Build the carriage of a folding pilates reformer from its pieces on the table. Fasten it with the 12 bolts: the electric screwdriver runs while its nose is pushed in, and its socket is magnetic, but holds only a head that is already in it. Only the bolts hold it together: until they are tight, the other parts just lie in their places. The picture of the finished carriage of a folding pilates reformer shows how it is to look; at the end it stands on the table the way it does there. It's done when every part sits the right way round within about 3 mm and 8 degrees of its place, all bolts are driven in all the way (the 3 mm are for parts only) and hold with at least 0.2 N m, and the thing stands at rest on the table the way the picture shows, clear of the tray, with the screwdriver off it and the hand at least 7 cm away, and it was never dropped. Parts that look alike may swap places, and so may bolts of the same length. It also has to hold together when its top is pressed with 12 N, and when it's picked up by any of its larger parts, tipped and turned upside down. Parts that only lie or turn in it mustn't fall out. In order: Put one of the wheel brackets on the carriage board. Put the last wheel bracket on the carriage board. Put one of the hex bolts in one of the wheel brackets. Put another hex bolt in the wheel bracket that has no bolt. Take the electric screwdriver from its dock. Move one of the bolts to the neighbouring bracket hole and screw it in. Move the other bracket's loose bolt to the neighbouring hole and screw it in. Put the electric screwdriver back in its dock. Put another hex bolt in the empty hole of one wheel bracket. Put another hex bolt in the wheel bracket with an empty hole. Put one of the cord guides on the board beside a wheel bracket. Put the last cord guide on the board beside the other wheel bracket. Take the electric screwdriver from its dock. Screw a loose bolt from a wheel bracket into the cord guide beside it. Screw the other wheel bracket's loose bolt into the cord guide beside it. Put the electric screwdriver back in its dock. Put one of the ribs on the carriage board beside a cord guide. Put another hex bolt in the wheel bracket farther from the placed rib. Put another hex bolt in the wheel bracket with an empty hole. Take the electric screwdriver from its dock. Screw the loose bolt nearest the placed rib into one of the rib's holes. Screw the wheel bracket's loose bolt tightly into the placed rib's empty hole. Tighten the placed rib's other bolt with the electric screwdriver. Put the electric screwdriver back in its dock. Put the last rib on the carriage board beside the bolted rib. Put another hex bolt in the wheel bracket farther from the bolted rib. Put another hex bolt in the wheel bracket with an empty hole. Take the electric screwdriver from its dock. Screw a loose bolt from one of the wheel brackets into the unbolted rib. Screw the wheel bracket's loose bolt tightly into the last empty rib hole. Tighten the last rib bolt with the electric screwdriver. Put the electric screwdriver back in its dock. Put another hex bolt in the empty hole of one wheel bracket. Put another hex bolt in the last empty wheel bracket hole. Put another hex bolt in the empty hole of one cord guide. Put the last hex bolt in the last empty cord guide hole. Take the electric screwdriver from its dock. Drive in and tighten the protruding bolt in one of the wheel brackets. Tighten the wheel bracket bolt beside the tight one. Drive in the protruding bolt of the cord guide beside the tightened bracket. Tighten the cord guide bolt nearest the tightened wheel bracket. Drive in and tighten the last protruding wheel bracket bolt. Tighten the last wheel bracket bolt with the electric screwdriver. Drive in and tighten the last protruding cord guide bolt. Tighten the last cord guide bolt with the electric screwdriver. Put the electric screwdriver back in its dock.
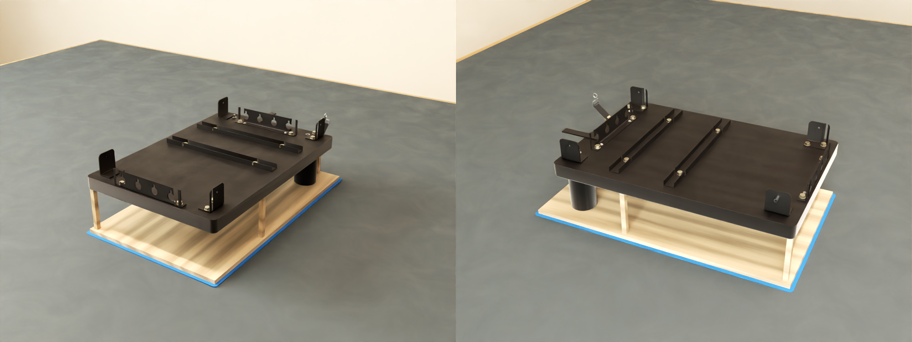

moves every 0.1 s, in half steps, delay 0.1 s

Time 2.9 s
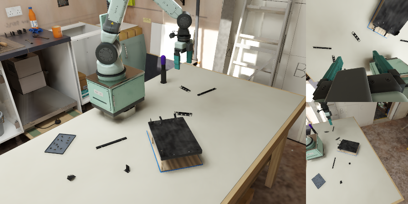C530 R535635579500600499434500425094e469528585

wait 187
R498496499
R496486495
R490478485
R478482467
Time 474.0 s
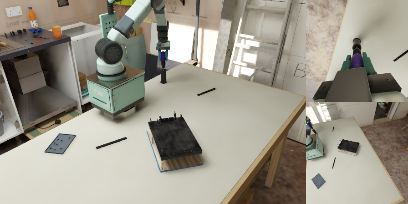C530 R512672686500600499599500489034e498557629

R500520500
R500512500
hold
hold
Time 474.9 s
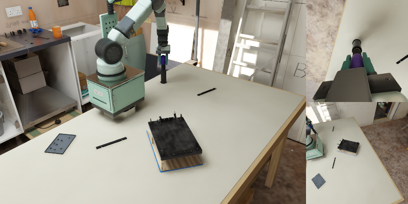C530 R512676686500600499599500489034e497559631

hold
hold
hold
hold
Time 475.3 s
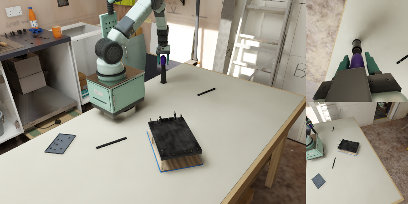C530 R512676686500600499599500489059e497559631

hold
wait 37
R500490500
R500468500
R500442500
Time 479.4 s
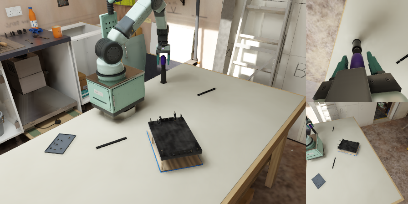C530 R512671686500600500599500489059e497557630

R500420500
R503408499500504500500
R513412494500510500500
R525434484500516500486
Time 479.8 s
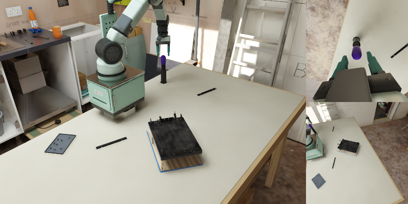C530 R513655686500600500599499485059e492548623

R543468474499522502500
R559496465500528500500
R567516460500534500500
R565526459500536500500
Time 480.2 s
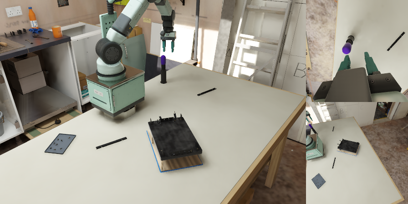C530 R524652679500600500594500467045e493548619

R565530459498538499500
R561532461498538499500
R559532460500538500500
R559532458500536500500
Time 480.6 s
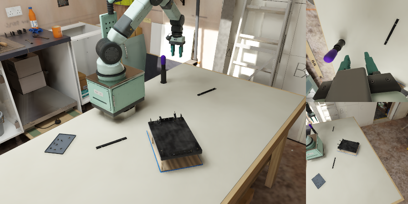C530 R537659671500600499581500442045e499552617

R560534456501536498500
R564540452501536498500
R567544446500536500500
R570550441500530500500
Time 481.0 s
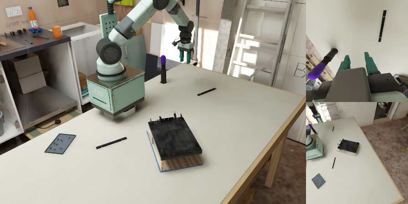C530 R551667661500600499564500423045e506558615

R571552439501516498500
R569556440501506498500
R566560441
R557564445
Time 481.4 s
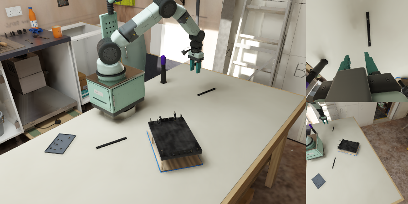C530 R565679648500600500557500418045e515568610

R548568452
R538568462
R526560475
R515552486
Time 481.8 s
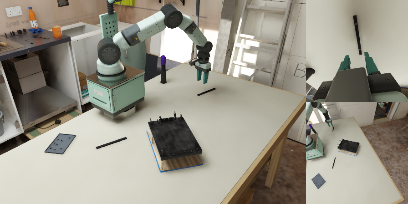C530 R574692640500600500557500418045e522580607

R507538495
R501526498
R500512500
hold
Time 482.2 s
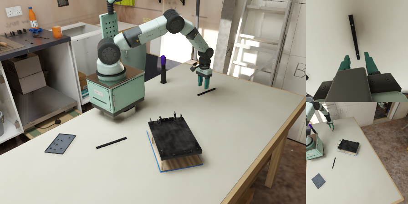C530 R575698639500600500557500418045e523584607

hold
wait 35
R502504501500500500476
R507512504
R512520507500502500500
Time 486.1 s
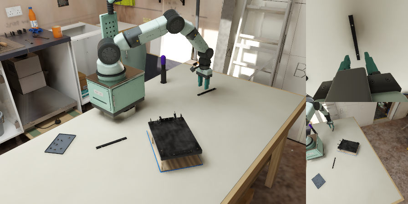C530 R575699640500600500557500418040e524586608

R516528512
R520532514500502500500
R518536513
R516530509500502500500
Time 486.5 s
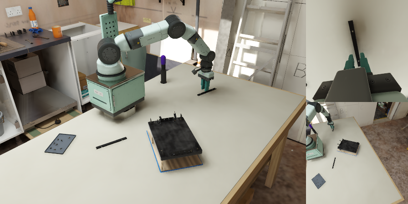C530 R579706642500600500556500417021e526594610

R510526506
R505518503
hold
R500502500500500500486
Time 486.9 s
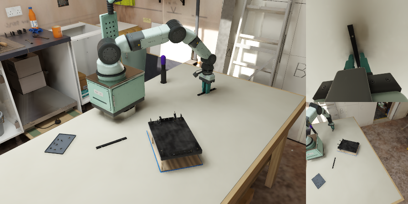C530 R580710643500600500556500417021e526599611

hold
hold
hold
hold
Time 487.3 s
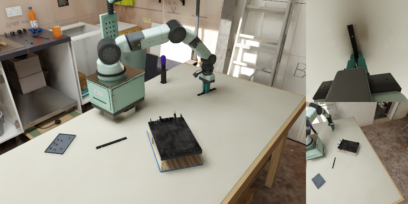C530 R580710643500600500556500417011e526599611

hold
hold
hold
hold
hold
hold
Re496496511
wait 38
R500488500
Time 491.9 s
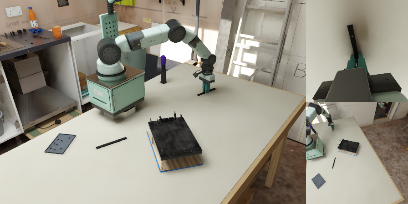C530 R580710643500600500556500417011e526598612

R499468497
R494448483500502500500
R486436460500504500500
R479434435500508500500
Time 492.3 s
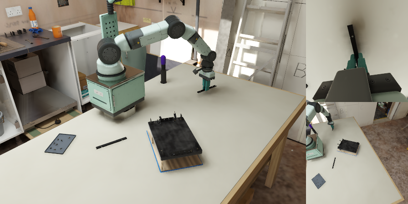C530 R579700639500600500555500416011e524588609

R474440416500508500500
R468450406499510502500
R464456401499512502500
R461462402499512502500
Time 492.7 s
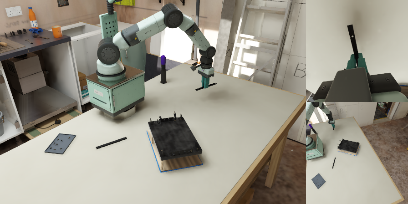C530 R572688618500600500547500412011e520573597

R461466399500512500500
R458468400500512500500
R456470404499512502500
R451470403499514502500
